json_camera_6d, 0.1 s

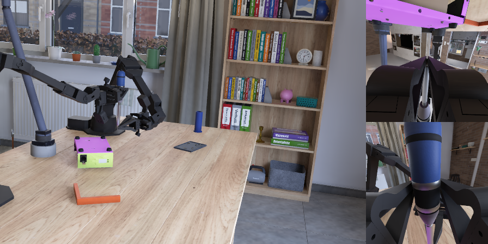R -240 -129 1645, 61 -21 76, 79 19 -58, 34. L -254 19 1671, -75 19 -63, 66 21 -72, 2. Camera 1298, 7 -97 -22
{"right": {"position": [-0.240, -0.129, 1.645], "rotation": [0.025, -0.960, -0.279, 0.791, 0.190, -0.582], "gripper": 0.034}, "left": {"position": [-0.254, 0.019, 1.671], "rotation": [0.003, 0.959, 0.282, 0.660, 0.210, -0.722], "gripper": 0.002}}

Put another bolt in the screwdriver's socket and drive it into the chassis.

{"right": {"position": [-0.240, -0.130, 1.645], "rotation": [0.021, -0.959, -0.283, 0.792, 0.189, -0.581], "gripper": 0.029}, "left": {"position": [-0.254, 0.020, 1.672], "rotation": [0.006, 0.959, 0.284, 0.659, 0.210, -0.722], "gripper": 0.000}}
